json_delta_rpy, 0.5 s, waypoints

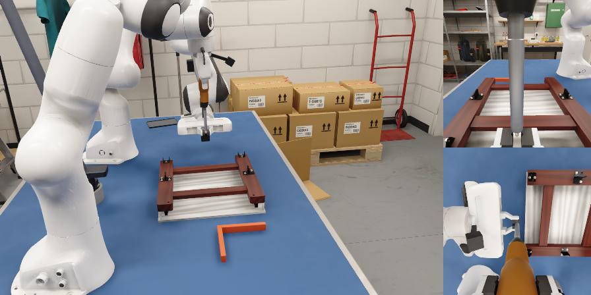R 401 168 319, 3 2 -100, 0 -100 -2, 35. L 399 178 137, -1 -100 0, -100 1 -1, 7. Camera 319 -1138 618, 9 92 -38, 99 -11 -3

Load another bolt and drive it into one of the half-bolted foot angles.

{"right": {"position": {"x": 0.1, "y": -0.7, "z": 0.8}, "rotation": {"roll": -0.2, "pitch": 0.1, "yaw": 0.0}, "grip": 0.00}, "left": {"position": {"x": 0.1, "y": -0.3, "z": 1.6}, "rotation": {"roll": -0.1, "pitch": 0.0, "yaw": 0.1}, "grip": 0.15}}
